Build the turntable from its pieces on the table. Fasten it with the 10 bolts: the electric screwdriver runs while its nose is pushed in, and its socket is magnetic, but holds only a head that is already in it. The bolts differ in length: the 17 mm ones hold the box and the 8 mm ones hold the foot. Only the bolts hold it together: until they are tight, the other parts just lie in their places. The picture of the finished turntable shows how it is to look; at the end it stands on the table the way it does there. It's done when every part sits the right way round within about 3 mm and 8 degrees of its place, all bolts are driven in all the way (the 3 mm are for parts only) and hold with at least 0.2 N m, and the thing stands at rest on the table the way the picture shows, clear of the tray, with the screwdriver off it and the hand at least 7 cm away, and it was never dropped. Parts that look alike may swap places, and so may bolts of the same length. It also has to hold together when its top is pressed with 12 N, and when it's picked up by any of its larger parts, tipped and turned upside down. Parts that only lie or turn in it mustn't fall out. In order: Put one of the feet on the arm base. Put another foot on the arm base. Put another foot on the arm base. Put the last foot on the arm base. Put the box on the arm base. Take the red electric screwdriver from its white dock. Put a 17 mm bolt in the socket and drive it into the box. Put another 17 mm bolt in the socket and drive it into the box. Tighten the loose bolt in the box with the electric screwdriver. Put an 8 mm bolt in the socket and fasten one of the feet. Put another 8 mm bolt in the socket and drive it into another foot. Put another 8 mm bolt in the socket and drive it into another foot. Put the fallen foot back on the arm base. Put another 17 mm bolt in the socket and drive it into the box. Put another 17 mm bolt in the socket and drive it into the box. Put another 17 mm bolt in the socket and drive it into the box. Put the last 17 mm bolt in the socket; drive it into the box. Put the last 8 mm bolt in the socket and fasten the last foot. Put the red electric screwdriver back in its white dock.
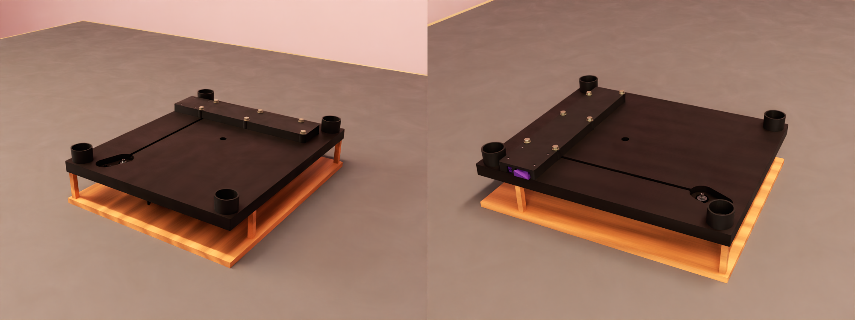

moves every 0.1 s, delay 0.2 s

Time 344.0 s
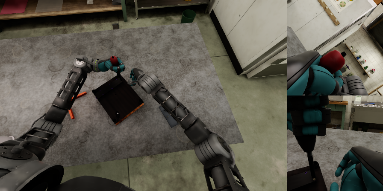C569 R479661338451587500502501600007t518532607i518563607m507543574r490540566e562620243 L475624329571497430430504428000t535439604i520464571m506466570r491468564e394634261

hold
hold
Lm500491488
hold
hold
hold
hold
hold
hold
hold
hold
hold
Lr499490490
hold
hold
Lr499490491
hold
hold
hold
Lm500491488
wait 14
R502496501 L500496501
R505491501 L500490501
R509486501 L500479500501500500500i501489485
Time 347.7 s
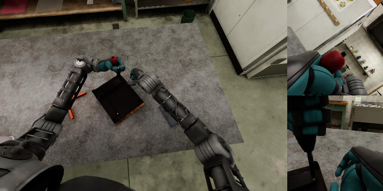C569 R479661338451587500502501600007t518532607i518563607m507543574r490540566e562620243 L475624329571497430430504428000t535439604i520464571m505465570r491468564e394635261

R514482500500499499500 L501466498501501499500
R519485497500494498500 L502460492502503495500
R524492492501488496500 L503462485504506489500
R526501488501485495500 L503466480504508486500
